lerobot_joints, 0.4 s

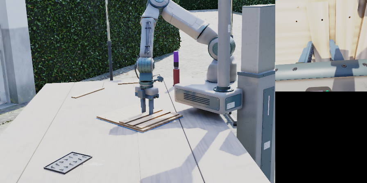R joints -28 52 50 127 -73 39 36, 196 365 23, 0 0 -100, -99 -11 0, 37. Torso joints 505. Base. Camera -1156 1461 574, 77 -59 -25, -62 -78 -4
{"j1.pos": -27.7, "j2.pos": 51.9, "j3.pos": 50.1, "j4.pos": 127.2, "j5.pos": -72.9, "j6.pos": 39.3, "j7.pos": 36.4, "grip.pos": 34, "t1.pos": 504.9, "forward.pos": 0.0, "left.pos": 0.0, "turn_left.pos": 0.0}

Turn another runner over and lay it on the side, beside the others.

{"j1.pos": -27.8, "j2.pos": 51.9, "j3.pos": 50.0, "j4.pos": 127.3, "j5.pos": -73.1, "j6.pos": 39.1, "j7.pos": 36.5, "grip.pos": 47, "t1.pos": 504.7, "forward.pos": 0.0, "left.pos": 0.0, "turn_left.pos": 0.0}
